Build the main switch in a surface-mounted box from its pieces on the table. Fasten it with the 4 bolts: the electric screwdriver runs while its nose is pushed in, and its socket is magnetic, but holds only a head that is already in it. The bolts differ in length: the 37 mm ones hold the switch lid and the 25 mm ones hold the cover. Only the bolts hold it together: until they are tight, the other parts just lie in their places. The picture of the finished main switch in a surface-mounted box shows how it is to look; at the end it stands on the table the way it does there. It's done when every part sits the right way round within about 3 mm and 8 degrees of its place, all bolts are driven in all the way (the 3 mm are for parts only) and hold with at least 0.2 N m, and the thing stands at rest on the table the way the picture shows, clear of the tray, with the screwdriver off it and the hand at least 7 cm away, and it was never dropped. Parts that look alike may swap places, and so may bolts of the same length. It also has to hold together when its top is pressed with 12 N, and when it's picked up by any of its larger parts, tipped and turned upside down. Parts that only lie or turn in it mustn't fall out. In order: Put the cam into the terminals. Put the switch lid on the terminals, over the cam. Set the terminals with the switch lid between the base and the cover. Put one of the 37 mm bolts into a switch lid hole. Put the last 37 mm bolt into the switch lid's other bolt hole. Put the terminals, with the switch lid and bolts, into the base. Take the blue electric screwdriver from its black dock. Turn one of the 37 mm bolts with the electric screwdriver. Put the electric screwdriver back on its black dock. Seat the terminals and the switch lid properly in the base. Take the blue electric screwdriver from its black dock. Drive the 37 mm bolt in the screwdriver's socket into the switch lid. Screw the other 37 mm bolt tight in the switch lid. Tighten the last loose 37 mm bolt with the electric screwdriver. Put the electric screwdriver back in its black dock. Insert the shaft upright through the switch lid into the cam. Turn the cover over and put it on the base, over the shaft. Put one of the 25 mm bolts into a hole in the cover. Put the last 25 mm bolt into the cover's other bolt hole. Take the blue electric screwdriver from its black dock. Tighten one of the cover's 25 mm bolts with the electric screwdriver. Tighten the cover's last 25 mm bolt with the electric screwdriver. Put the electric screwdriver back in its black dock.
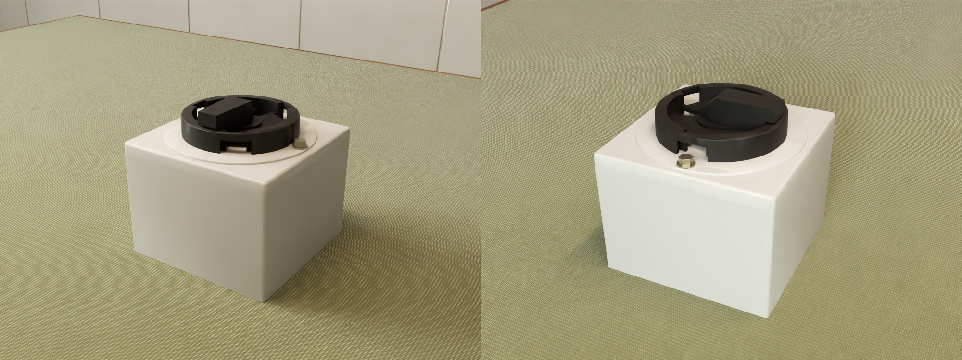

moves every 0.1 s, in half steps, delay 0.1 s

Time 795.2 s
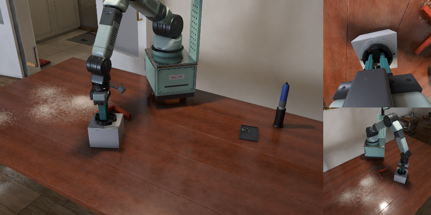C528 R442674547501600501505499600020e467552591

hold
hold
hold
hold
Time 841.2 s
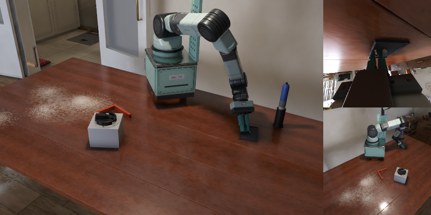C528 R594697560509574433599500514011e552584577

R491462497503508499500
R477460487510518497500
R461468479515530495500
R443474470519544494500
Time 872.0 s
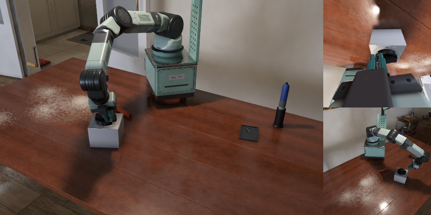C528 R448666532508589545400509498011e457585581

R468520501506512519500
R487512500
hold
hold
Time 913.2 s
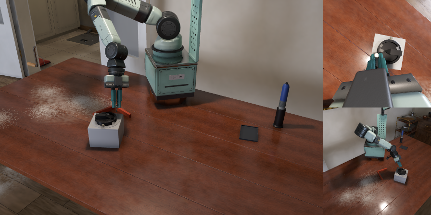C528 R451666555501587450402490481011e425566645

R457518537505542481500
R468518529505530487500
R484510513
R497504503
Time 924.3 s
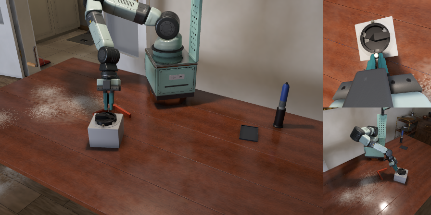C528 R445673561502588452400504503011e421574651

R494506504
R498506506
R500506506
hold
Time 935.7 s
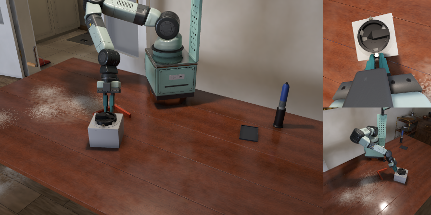C528 R444674562500588452400502503015e421573653

R524438494503500499537
R544438480506498500500
R561440467508498501500
R576448460509496499500
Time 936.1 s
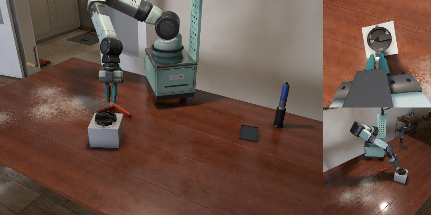C528 R451661560501589454400502503023e428559647

R586456457509498499500
R593462455509498499500
R596468459509498499500
R599472462509496499500e535486423
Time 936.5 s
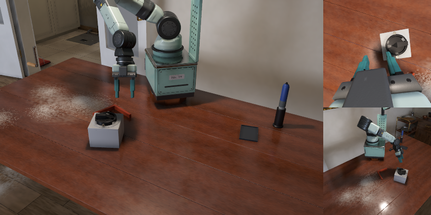C528 R469652551502592460400503502052e436552632

R600476464506498500500
R599480468506498500500
R602480471506498500500e546494427
R603482474507498498500
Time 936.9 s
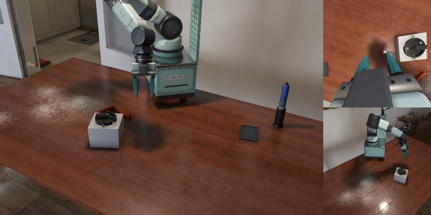C528 R490647544502594465400502500052e445550616

R604484478505498498500
R604486483505498498500
R607486486504498499500e558502436
R606486490506498500500
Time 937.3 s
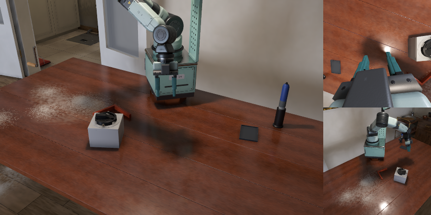C528 R512644539503595469400503499052e456550602

R608488497506498500500
R608488501504498499500e566502448
R609488506504498499500
R610488508505498498500
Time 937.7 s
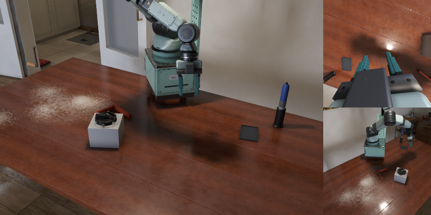C528 R534641539504596473400503498052e470550591

R605490511505498498500e571508458
R605490515507498498500
R606490518507498498500
R609488523506498500500e579512469
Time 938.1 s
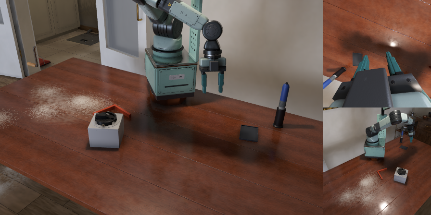C528 R557639541505597478400504497052e486552583

R603490527504498499500
R602492531505498498500
R607492535507498498500e582516481
R604492536506498500500
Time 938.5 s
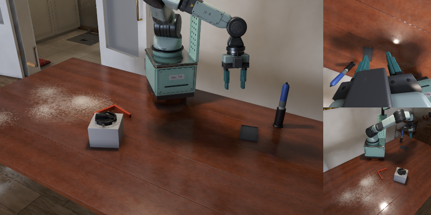C528 R578637547506598482400505496052e503554578

R602492542507498498500
R599494545507498498500e579520493
R599494549507498498500
R598494553507496498500
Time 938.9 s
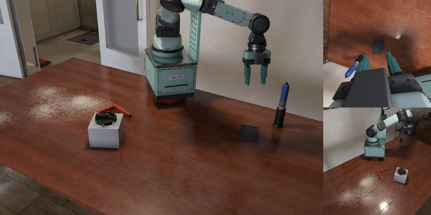C528 R597635554506599487400505495052e516557577

R595496554509498499500e581522506
R592498557509498499500
R591500561510496497500
R588506562510496497500e575530515
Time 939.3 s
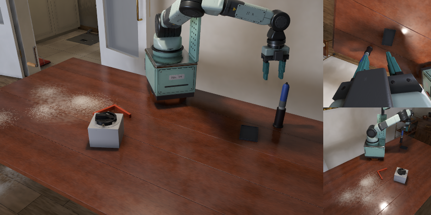C528 R617634565507600493400506494052e533562578

R582512560510498497500
R565516549507498498500
R545516535504498499500
R525512520
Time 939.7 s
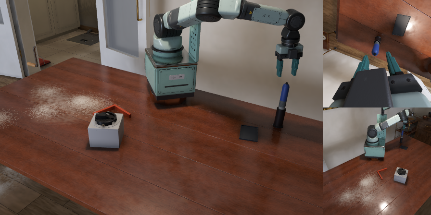C528 R635637578508600500401508492052e551568582

hold
hold
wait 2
R500500500
hold
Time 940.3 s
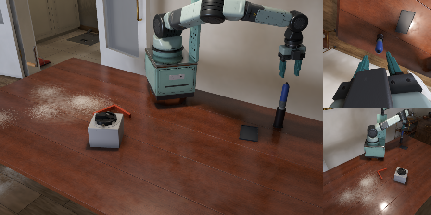C528 R637638580508600500401508491052e551569583

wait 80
R500512500
R498532499501500504500e507526492
R498548499500500506500e511540487
R498556499500500506500e511546487
R498558499500500506500e511548487
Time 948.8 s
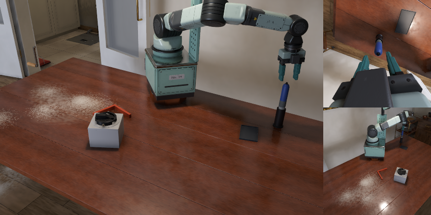C528 R637645580506600500401506491052e553576581

R498558499e509552486
R498558499499500504500e507554488
R498558499499500504500e506556489
R499552502
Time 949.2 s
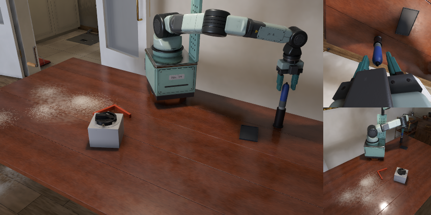C528 R636657580502600500400502491052e555587578

R499546502499500502500e505542493
R500530500
hold
R501502498500500500500
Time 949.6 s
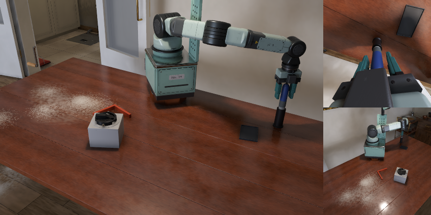C528 R636665580501600500400501491052e556593577

R500500500500500500460
R500500500500500500460
R500500500500500500460
R500500500500500500468
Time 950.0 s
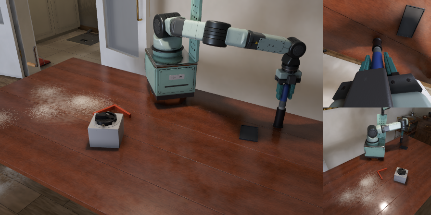C528 R636665580501600500400501491032e556593577

hold
hold
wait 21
R500492500
R497478501
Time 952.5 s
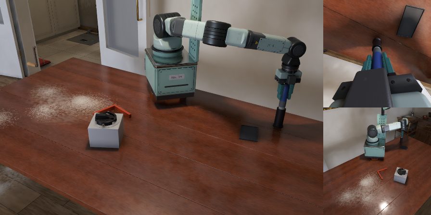C528 R636665580501600500400500491030e556592577

R497456501e492482499
R498438499501500498500
R499424497
R496416499501500496500
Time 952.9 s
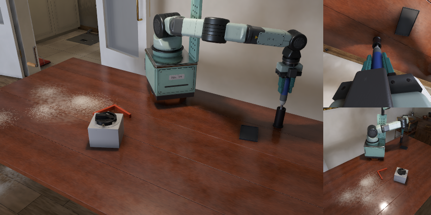C528 R636654580502600500400502491030e554587577

R492416499e481458499
R488424498499502497500
R476442496500506500500
R457454489500510500500
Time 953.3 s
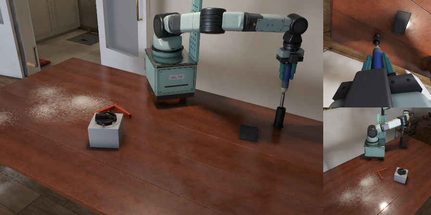C528 R633638579503600500400503493030e549578578

R432468482502518501500e432474477
R413474477502526501500
R401480474502530501500e403472475
R396484475502530501500
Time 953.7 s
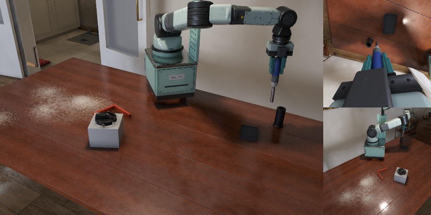C528 R616633575504600500401503510030e533572573

R392486475501530503500e396472487
R391486477501530503500
R391488477501528503500e394476499
R391490477500528500500
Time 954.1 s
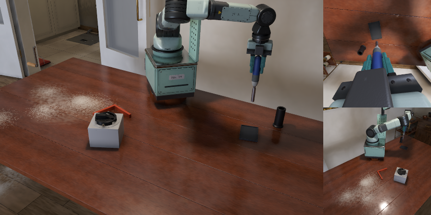C528 R594630570503600500405503530030e511566572

R391494479502526501500e393482512
R392494482502526501500e396486517
R392492482501526503500
R387492482499526502500e398486533
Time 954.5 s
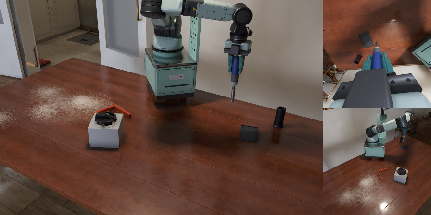C528 R574629567503600500411502546030e494563574

R389494483500526500500
R393496484502524501500e404494541
R390496485501526503500
R392496488501526503500e411498551
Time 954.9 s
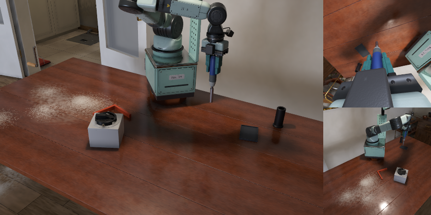C528 R551628564502600500421502562030e473561582

R395496489500524500500
R392498488500524500500e419504558
R391498490501526503500
R392498492501526503500e432506563
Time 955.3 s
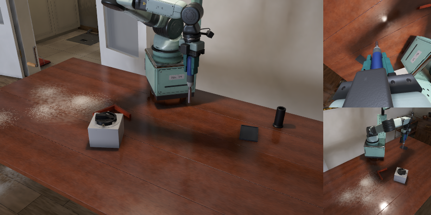C528 R525628561502600500436501577030e451560597

R392500492500524500500
R388502491500524500500e437512568
R392500492502526501500
R389500494501526503500e452508568
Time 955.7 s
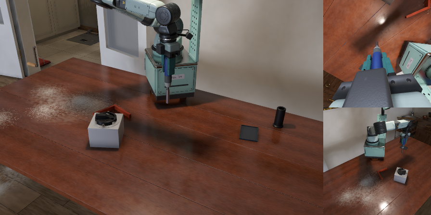C528 R502628560502600500451501587030e438562612

R391500496499526502500
R389502495499526502500e461512565
R393502497499528502500
R392504499500528500500e471514555
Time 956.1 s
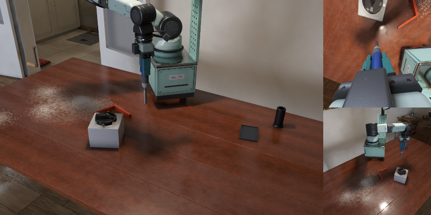C528 R479629559501600500469500595030e431564625

R392506499500528500500
R392510499501530503500e480516544
R396514500501530503500
R396518500499532502500
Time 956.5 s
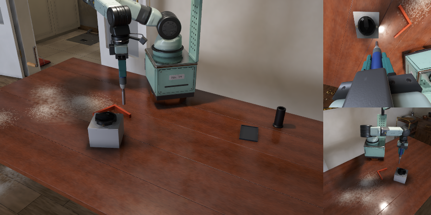C528 R457631559501600500489500599030e426567635

R408520500499528502500e485518529
R429520502500518500500
R457518501500510500500
hold
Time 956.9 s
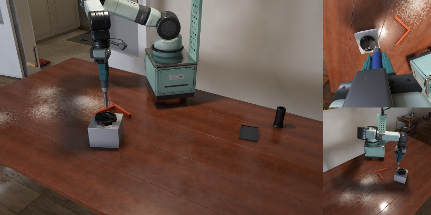C528 R442635560501600500503500600030e424570639

hold
hold
R500498500
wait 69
Re504490499
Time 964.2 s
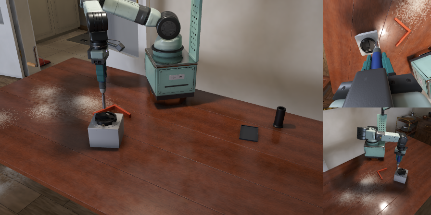C528 R441636560500600500505500600030e424571639

Re520456499
Re538424495
Re550414493
Re555416488
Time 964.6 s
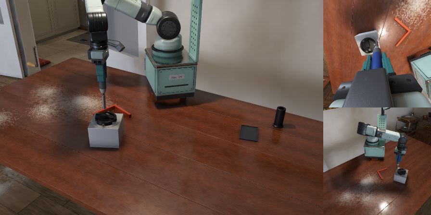C528 R441636560500600500505500600030e427563639

Re559422483
Re559432479
Re561438478
Re560446475
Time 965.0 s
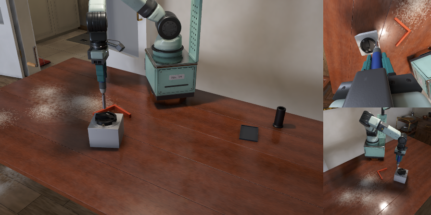C528 R441636560500600500505500600030e442544634

Re561452473
Re557460472
Re557464472
Re555470471
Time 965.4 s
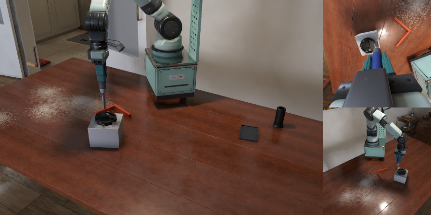C528 R441636560500600500505500600030e454535629

Re551476472
Re548480473
Re546482472
Re546486472
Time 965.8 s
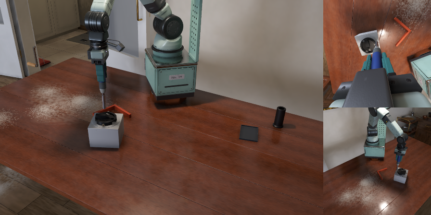C528 R441636560500600500505500600030e464531623

Re535490479
hold
R500498500
hold
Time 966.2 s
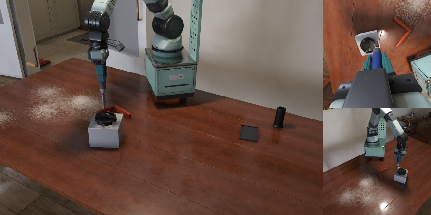C528 R441636560500600500505500600030e469530620

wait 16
R504500499
R508502501
R511504500
R511504500
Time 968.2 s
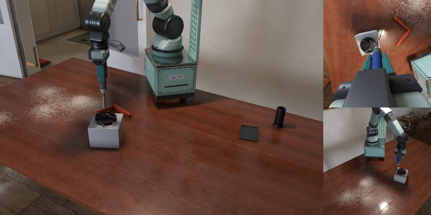C528 R442636560500600500505500600030e469529620

R511504500
R509502499
R506504500
R506506500
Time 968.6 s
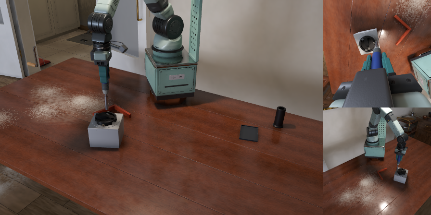C528 R444637560500600500505500600030e470529620

R504508499
R503506499
R500504500
hold
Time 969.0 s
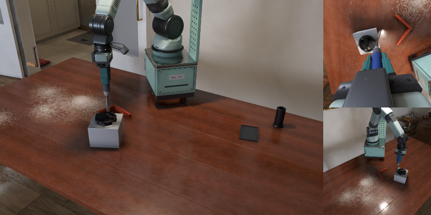C528 R445639559500600500505500600030e469530619

hold
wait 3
R500502500
R500506500
R500508500
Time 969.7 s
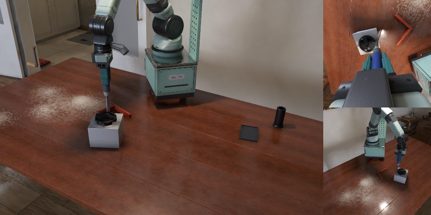C528 R445640559500600500505500600030e469530618

R500508500
R499510502
hold
hold
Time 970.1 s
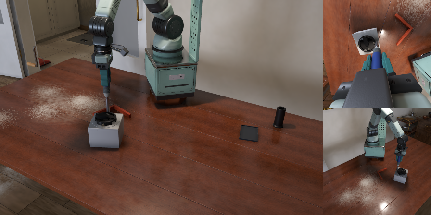C528 R445640559500600500505500600030e469530618

hold
hold
R499506497
hold
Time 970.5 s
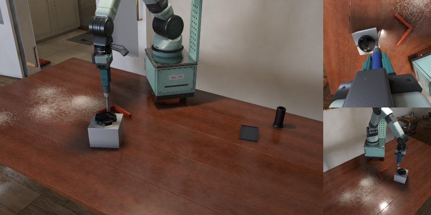C528 R445640559501600500505500600030e469530618

R500506500
R500504500
hold
hold
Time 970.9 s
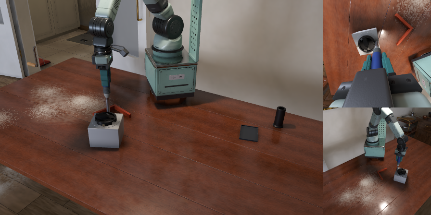C528 R445641559501600500505500600030e469531618

hold
hold
hold
Re521498484
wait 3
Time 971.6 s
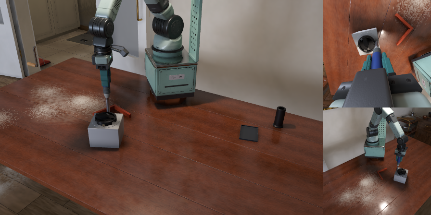C528 R445641559501600500505500600030e471530616

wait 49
R500506500
hold
R500506500
hold
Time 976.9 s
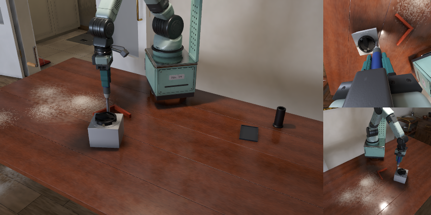C528 R445641559500600500505500600030e471530616

R500506500
hold
hold
R500506500
